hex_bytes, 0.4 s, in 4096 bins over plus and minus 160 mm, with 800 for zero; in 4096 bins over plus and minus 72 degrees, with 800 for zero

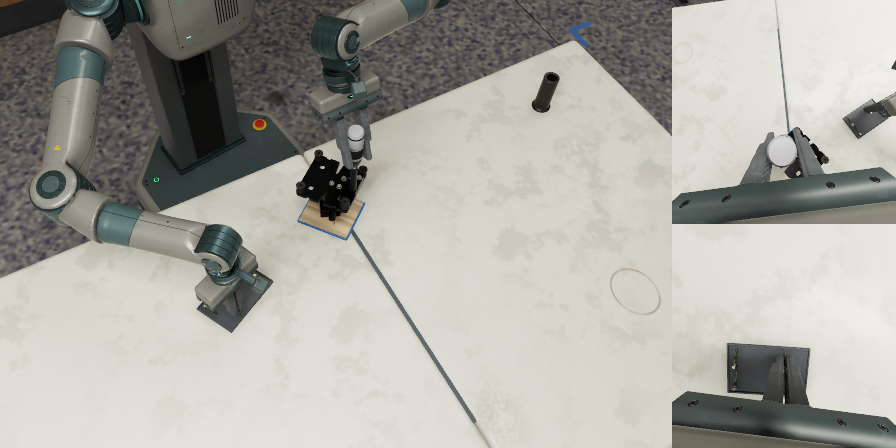R -198 1352 628, 0 100 0, -63 0 -78, 4. L 57 1106 845, 18 94 -29, -86 0 -51, 33. Base. Camera 2128, 1 85 53, 100 -1 0

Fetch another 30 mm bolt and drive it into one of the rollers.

8097FB777800800800FFF7F37FA80B800800800DC9800800800
